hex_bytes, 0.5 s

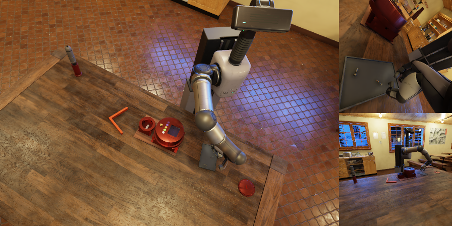R 370 1130 437, -2 100 3, -46 -4 89, 5, tips 15 27 90, 15 52 91, 5 37 62, -9 34 56. Base. Camera 1168, 9 85 52, 100 -10 0

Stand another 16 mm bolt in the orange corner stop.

8027FA84F800800800EFD800800800800800800800800800800800800800800800
